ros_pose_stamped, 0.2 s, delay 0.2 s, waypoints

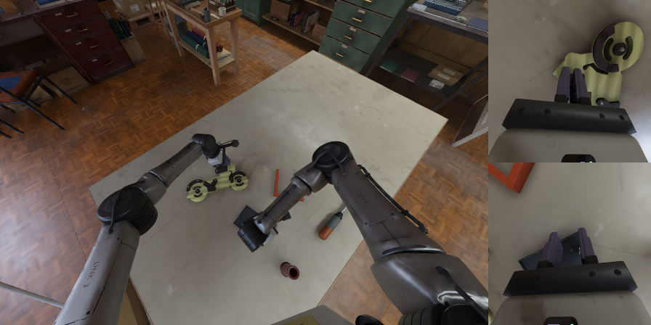R 287 -141 33, 19 -50 -85, -94 -34 -1, 30. L 600 -35 46, -10 -40 -91, -97 25 0, 6. Base. Head -16 62. Camera 222 -17 733, 45 -13 -88, -27 -96 0
right_pose: {position: {x: 0.2867, y: -0.1411, z: 0.0327}, orientation: {x: 0.787, y: -0.552, z: 0.229, w: 0.156}}
right_gripper: {position: 0.0298}
left_pose: {position: {x: 0.5997, y: -0.0345, z: 0.0463}, orientation: {x: 0.598, y: -0.773, z: 0.131, w: 0.167}}
left_gripper: {position: 0.0060}
base: {forward: 0.0000, left: 0.0000, turn_left: 0.000}
head: {pan: -0.275, tilt: 1.082}

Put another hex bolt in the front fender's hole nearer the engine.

right_pose: {position: {x: 0.2862, y: -0.1411, z: 0.0317}, orientation: {x: 0.784, y: -0.556, z: 0.229, w: 0.153}}
right_gripper: {position: 0.0108}
left_pose: {position: {x: 0.6020, y: -0.0354, z: 0.0415}, orientation: {x: 0.598, y: -0.773, z: 0.131, w: 0.167}}
left_gripper: {position: 0.0000}
base: {forward: 0.0004, left: 0.0002, turn_left: 0.001}
head: {pan: -0.282, tilt: 1.082}
